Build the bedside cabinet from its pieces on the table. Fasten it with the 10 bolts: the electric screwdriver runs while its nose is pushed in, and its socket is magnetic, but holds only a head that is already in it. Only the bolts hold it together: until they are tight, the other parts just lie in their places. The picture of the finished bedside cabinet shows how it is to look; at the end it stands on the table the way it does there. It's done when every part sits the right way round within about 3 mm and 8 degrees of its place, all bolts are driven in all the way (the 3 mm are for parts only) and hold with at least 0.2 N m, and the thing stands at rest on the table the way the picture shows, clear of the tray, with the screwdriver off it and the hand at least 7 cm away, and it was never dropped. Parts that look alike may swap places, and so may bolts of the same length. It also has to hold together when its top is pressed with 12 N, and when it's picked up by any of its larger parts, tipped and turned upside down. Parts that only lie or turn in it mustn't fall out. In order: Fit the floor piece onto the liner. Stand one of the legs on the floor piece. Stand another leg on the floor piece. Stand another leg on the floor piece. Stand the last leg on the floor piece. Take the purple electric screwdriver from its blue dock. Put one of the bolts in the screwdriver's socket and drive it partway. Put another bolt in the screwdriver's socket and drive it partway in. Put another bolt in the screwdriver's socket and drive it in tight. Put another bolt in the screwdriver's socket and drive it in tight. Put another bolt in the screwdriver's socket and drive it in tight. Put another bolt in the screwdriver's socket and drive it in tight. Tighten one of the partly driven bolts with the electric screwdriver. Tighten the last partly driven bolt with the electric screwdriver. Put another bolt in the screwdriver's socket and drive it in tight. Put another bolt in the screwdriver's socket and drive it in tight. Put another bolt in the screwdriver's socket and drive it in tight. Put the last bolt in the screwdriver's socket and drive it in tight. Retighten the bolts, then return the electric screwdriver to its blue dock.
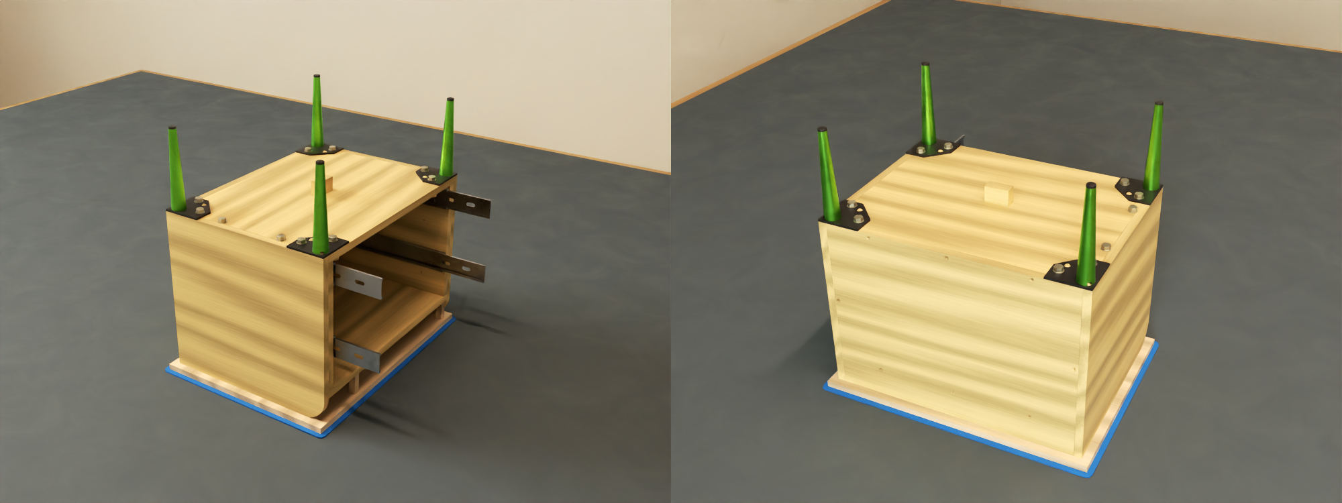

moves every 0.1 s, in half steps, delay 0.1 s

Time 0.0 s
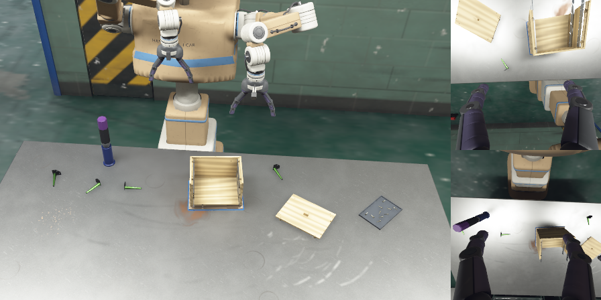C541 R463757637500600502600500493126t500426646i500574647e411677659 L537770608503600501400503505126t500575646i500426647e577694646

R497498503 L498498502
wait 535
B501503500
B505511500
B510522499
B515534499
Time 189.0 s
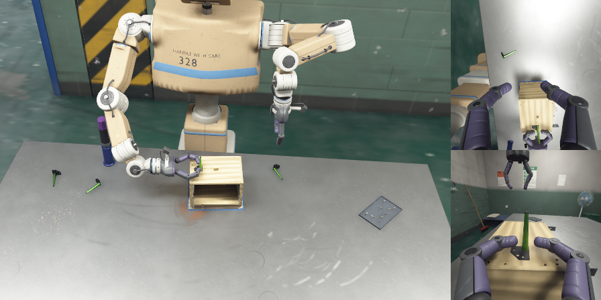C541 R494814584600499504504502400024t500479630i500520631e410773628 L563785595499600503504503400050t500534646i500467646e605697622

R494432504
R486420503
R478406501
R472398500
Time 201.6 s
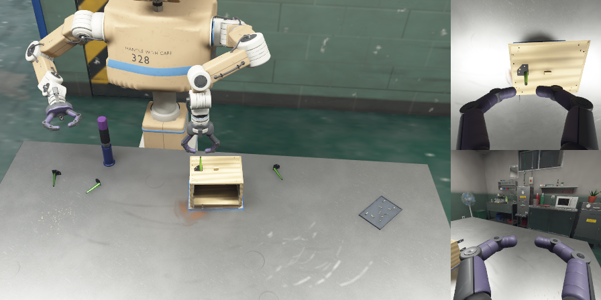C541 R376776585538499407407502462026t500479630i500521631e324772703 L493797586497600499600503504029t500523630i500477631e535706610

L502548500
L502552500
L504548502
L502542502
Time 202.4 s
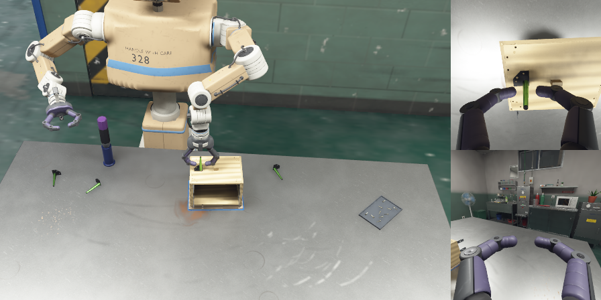C541 R376776585538499407408502462026t500479630i500521631e324772703 L493812585497600499600503504029t500523630i500477631e533716607

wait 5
Li500501500
L500500502t500496500i500505500
L500500502502498502500
L500500502t500496500i500505500
Lt500497500i500505500
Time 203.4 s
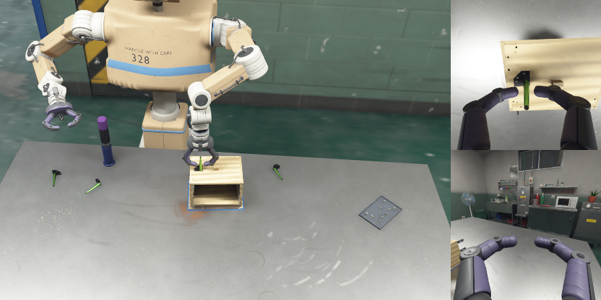C541 R376776585538499407407502462026t500479630i500521631e324772703 L492812585497600500600503505022t500520630i500481631e533716607

Lt500497500
Lt500497500i500502500
Lt500500499i500502499
Lt500497498i500507497
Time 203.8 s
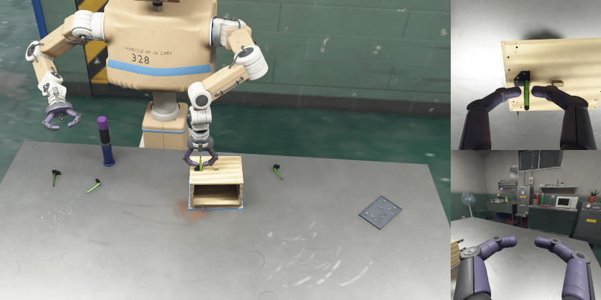C541 R376776585538499407407502462026t500479630i500521631e324772703 L492812585497600500600503505014t500516630i500485630e533716607

Lt500494497i500512494
Lt500490495i500517491
Lt500491495i500514492
Lt500494498i500509497
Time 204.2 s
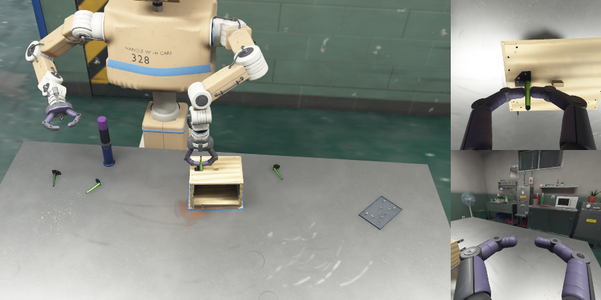C541 R376776585538499407407502462026t500479630i500521631e324772703 L492812585497600500600503505005t500513628i500492628e533716607

Lt500491496i500513493
Lt500491495
Lt500490494i500514491
Lt500488493i500517489
hold
hold
Lt500488493
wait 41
L504486502
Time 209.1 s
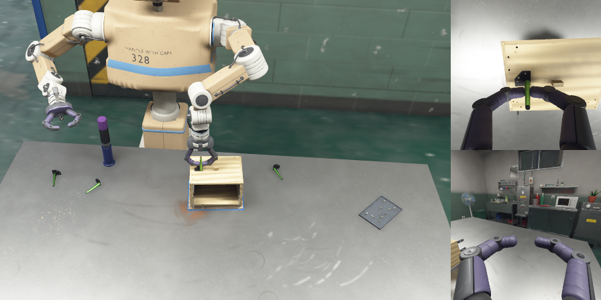C541 R376776585538499407407502462026t500479630i500521631e324772703 L492812585497600500600503505004t500513629i500492629e534716607

L506468500
L520446495
L539434488i500518488
L563446478e535462518
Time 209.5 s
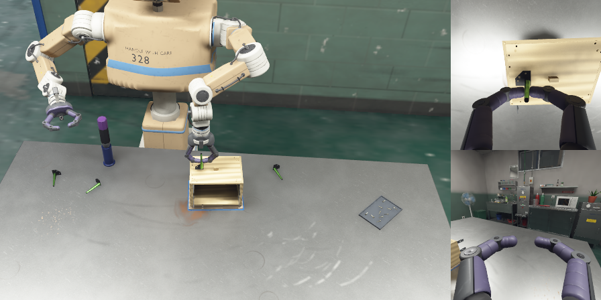C541 R376776585538499407408502462026t500479630i500521631e324772703 L494806585497600500600503505003t500512629i500492629e535712608

L582466469
L592486467
L596494467
L596502469500500500500
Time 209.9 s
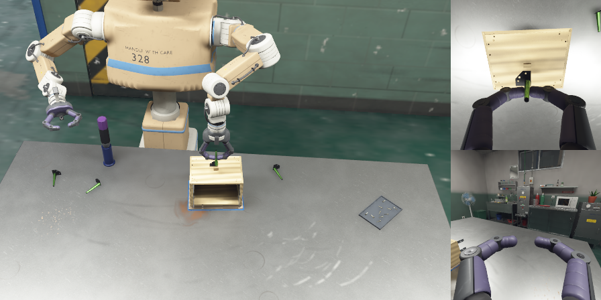C541 R376776585538499407408502462026t500479630i500521631e324771703 L508799579496600500600504505003t500512629i500492629e544707612

L592510469
L573524476
L551534483
L526540491
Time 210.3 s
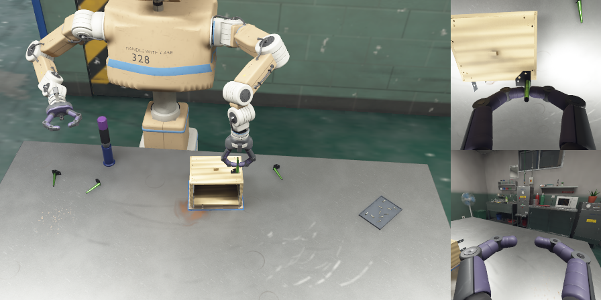C541 R376776585538499407407502462026t500479630i500521631e324771703 L526801572496600500600504505003t500512629i500492629e551710614

L510536497
L502524502
hold
L498500504
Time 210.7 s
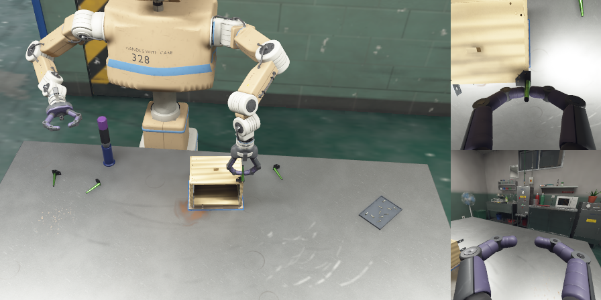C541 R376776585538499407407502462026t500479630i500521631e324771703 L530809571496600500600504505003t500512629i500492629e551714613

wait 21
Lt500489493
hold
hold
hold
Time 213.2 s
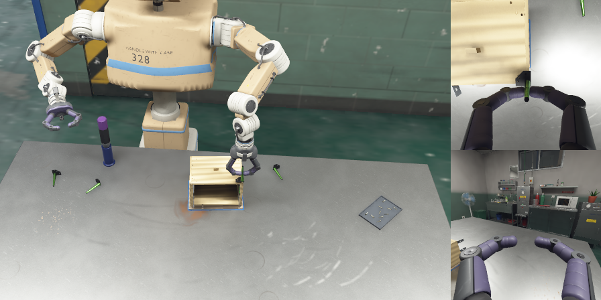C541 R376776585538499407407502462026t500479630i500521631e324771703 L530809571496600500600504505003t500512629i500492630e551715613

Li500518487
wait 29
L502498500506500502500
L500498498514500503500
L498500498520500505500
L498500498520498505500
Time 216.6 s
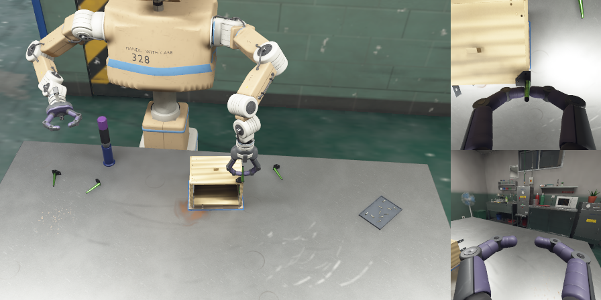C541 R376776585538499407407502462026t500479630i500521631e324771703 L530809571495600505600505505003t500512629i500492629e548715611

L498500500514498503500
L500500502
L502502506
L502502504
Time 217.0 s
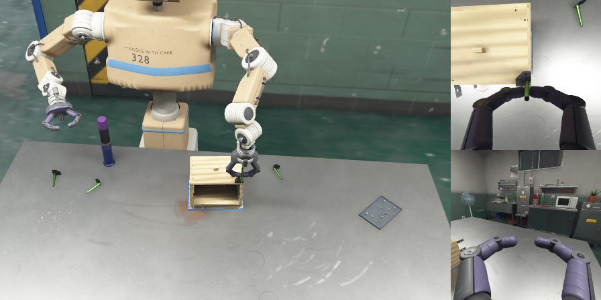C541 R376776585538499407407502462026t500479630i500521631e324771703 L529809570493599515600506507003t500512629i500492629e540718608

L500502502
hold
L500500502
L502500504
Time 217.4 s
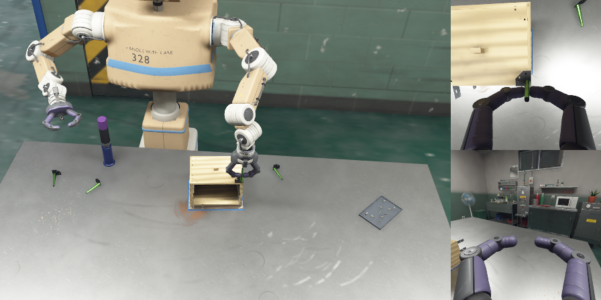C541 R376776585538499407407502462026t500479630i500521631e324771703 L529810570493599515600506507003t500512629i500492629e540719608

hold
hold
hold
L502500502
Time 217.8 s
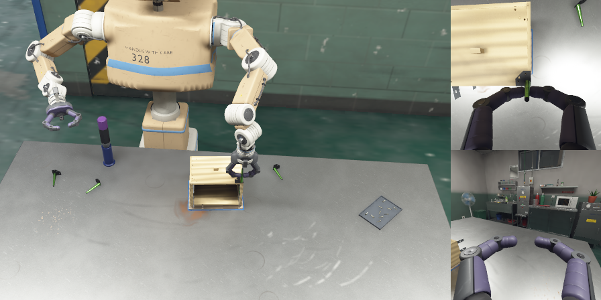C541 R376776585538499407407502462026t500479630i500521631e324771703 L529810570493599515600506507003t500512629i500492629e541719608

hold
Lt500489494
hold
hold
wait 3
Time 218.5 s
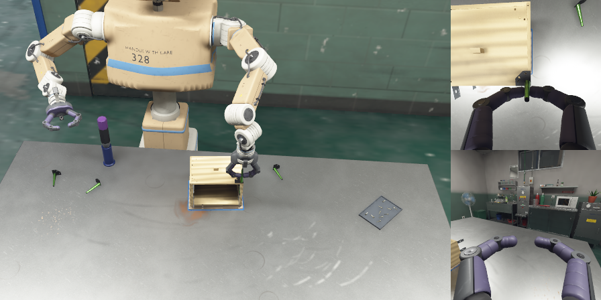C541 R376776585538499407407502462026t500479630i500521631e324771703 L529810570493599515600506507003t500512629i500492629e540719608

hold
Le494546494
Re498502496
L503500510t500489493
hold
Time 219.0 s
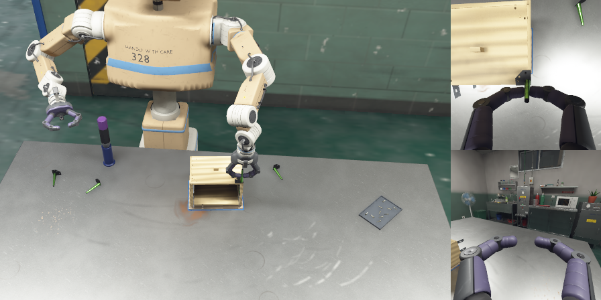C541 R376776585538499407408502462026t500479630i500521631e324771703 L529810570493599514600506507003t500512630i500492629e540724607

hold
hold
hold
hold
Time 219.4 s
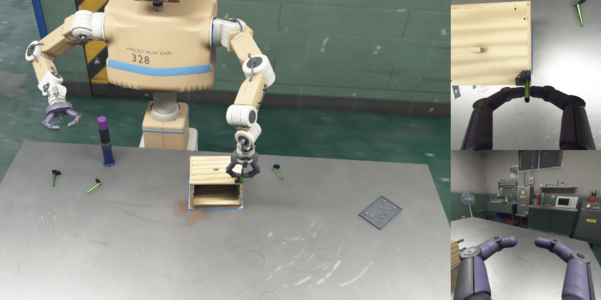C541 R376776585538499407407502462026t500479630i500521631e324771703 L529810570493599514600506507003t500512630i500493629e540725607

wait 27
Lt500493496i500511493
Lt500499499i500502499
Lt500502500i500498500
Lt500504500i500496500
Lt500509501i500490500
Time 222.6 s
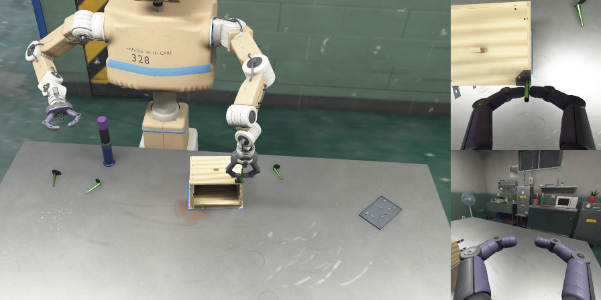C541 R376776585538499407407502462026t500479630i500521631e324771703 L529810570493599515600506507004t500513630i500492629e540725607

L502498504t500510501i500486501
hold
Lt500503500
hold
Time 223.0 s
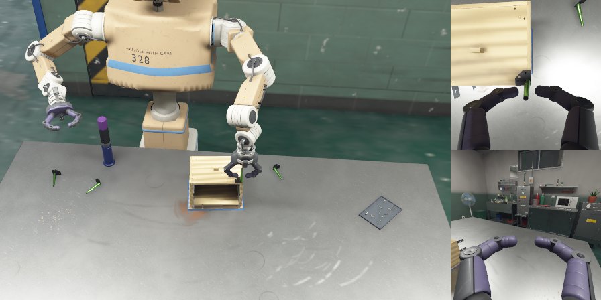C541 R376776585538499407407502462026t500479630i500521631e324771703 L529810570493599515600506507027t500523631i500480630e541725607

hold
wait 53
L500490504i500499500
L500468504e494470500
Re502502498 L500442502500502500500t500501500i500498500e494448502
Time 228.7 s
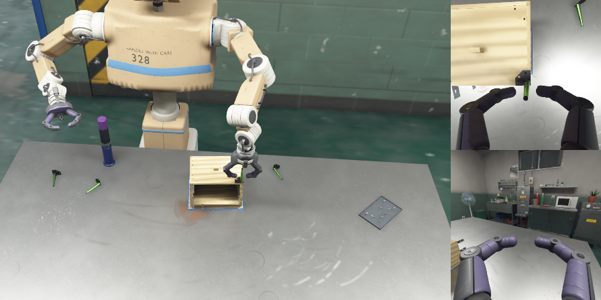C541 R376776585538499407407502462026t500479630i500521631e324771703 L529810570493599515600506507030t500524630i500477630e541725607

L500424502i500499500e492436506
L500428508500506500500t500495500i500505500e493442510
L504428508498524504500i500505500
L513448521498544506500i500505500e513448519
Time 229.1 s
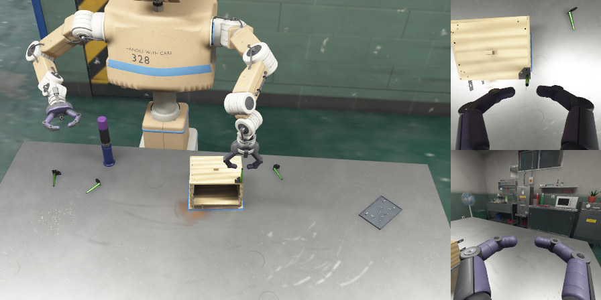C541 R376776585538499407407502462026t500479630i500521631e324772703 L529797570493599514600506504030t500523630i500477631e541713609

L530472540496560508500t500499499i500503499
L545494558497568510500t500495497i500509496
L552508565495574510500t500492495i500514493
L550518563495576510500t500501501i500498501
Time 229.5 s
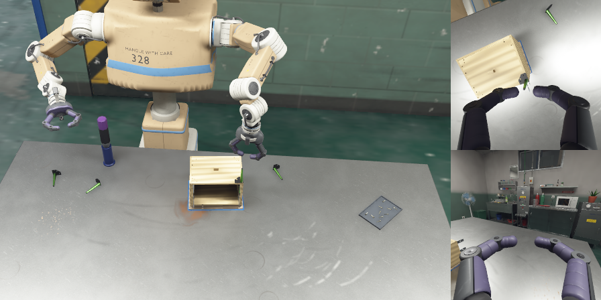C541 R376776585538499408408502462026t500479630i500521631e324772703 L535791576493599514594511466018t500518629i500483629e550704616

L543530558495576510500
L541540552496578508500e558528531
L541548552496578508500
L541552552494578508500i500499501e554544533
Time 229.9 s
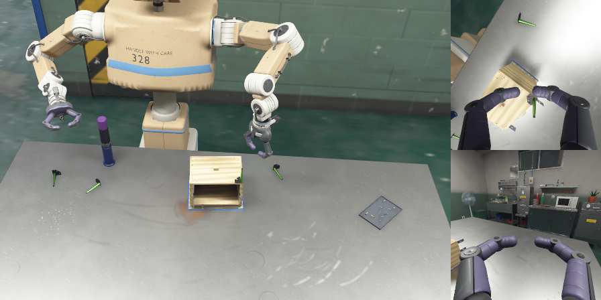C541 R376776585538499407408502462026t500479630i500521631e324772703 L545797587494599514562514423019t500519630i500483630e564705624

L541552552494578508500e552544537
L539550550494576506500e548546537
L539550550494576506500
L539554550494578506500e540544542
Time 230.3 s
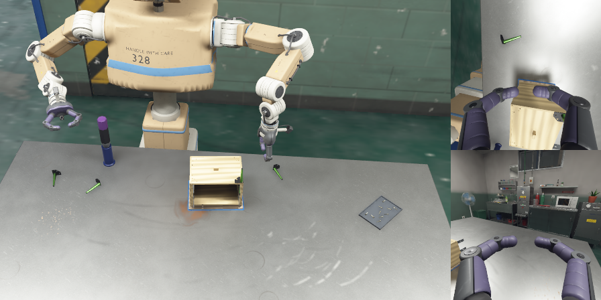C541 R376776585538499407408502462026t500479630i500521631e324772703 L554808596496599513512513402021t500519630i500481631e575714632

L539552550494578506500
L539552552496578506500e535546546
Re502496498 L539550552494578506500
L537550552494576506500e529544550
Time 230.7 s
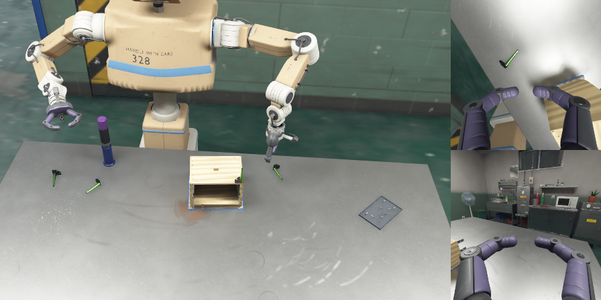C541 R377776585538499408408502462026t500479630i500521631e323772702 L561820605498599511457509410021t500519630i500481631e583722641

Re504494500 L537552550494578504500
L535558548496572504500e518542543
Re504496500 L524548527494556504500
L511542515496536502500e502526508
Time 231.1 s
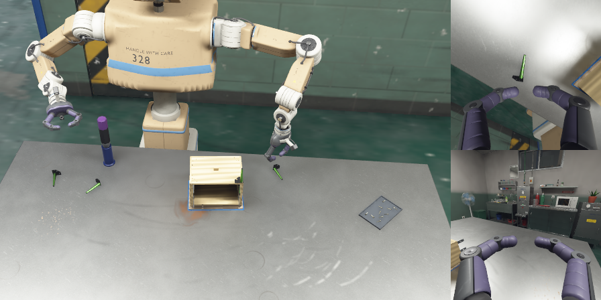C541 R377775585538499407408502462026t500479630i500521631e323772702 L568831613500600509417505444021t500519630i500481631e588729650

Re506494502 L504518504498518500500
L500508506e500514504
L498496500498500500500
hold
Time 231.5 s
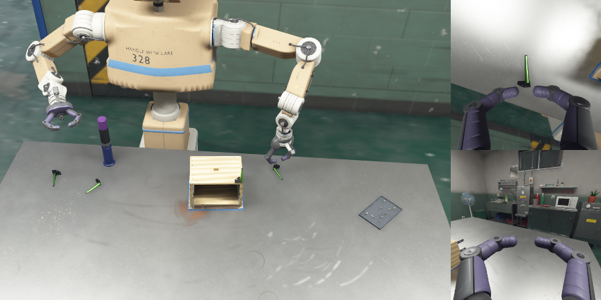C541 R376775585538499407408502462026t500479630i500521631e324772702 L569837615500600508409503459021t500519630i500481631e588732650

hold
hold
hold
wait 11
L498510502
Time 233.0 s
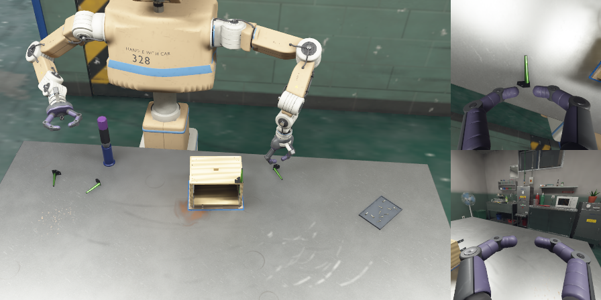C541 R377776585538499407407502462026t500479630i500521631e324772702 L569837615500600508409503459021t500519630i500481631e588732651

L498526502
L498538502
L498544502
L498544502500498500500
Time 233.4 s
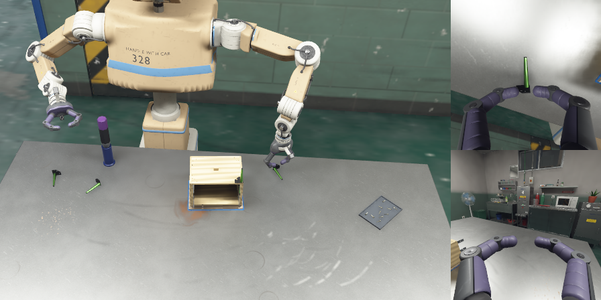C541 R376776585538499407407502462026t500479630i500521631e324772702 L569843615500600508409503459021t500519630i500481631e587734649

L500536504
L500526502
L498520504
L498510502
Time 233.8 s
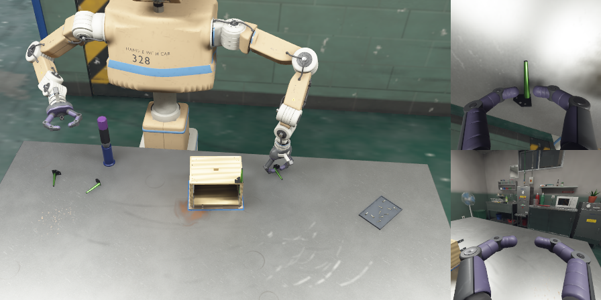C541 R377776585538499407407502462026t500479630i500521631e324772702 L569851615500600508409503458021t500519630i500481631e585738645

hold
hold
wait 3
L498498500
L498502500
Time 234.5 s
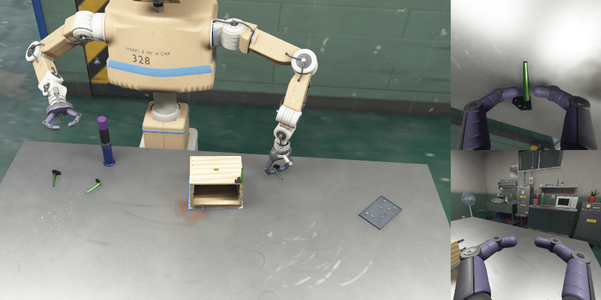C541 R377776585538499407407502462026t500479630i500521631e324772702 L569852615500600508409503458021t500519630i500481631e585739645

L500502500498500500500
hold
L500500502
hold
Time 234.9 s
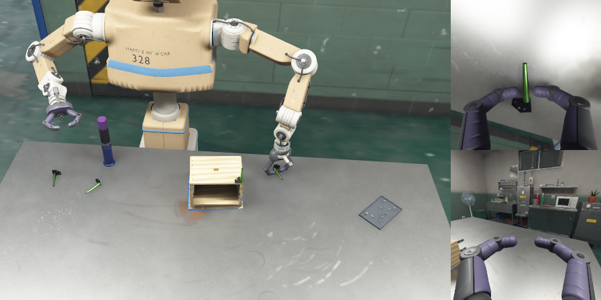C541 R377776585538499407407502462026t500479630i500521631e324772702 L569853615500600507409503458021t500519630i500481631e585739645

L498500502t500495500i500505500
hold
Lt500495500i500505500
Lt500497500i500505500
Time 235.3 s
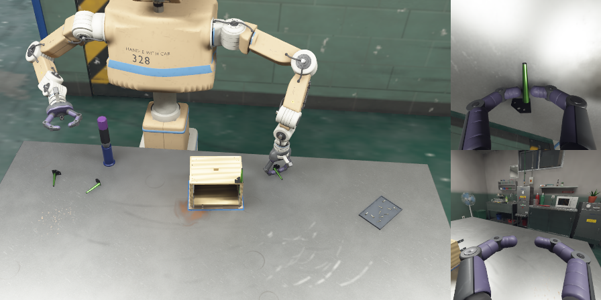C541 R376776585538499407407502462026t500479630i500521631e324772702 L569853615500600507409503458013t500515630i500485630e584739644

Li500505500
L500500502t500497500i500505500
Lt500501500i500501500
Lt500500499i500502498
L500498502t500498498i500505497
hold
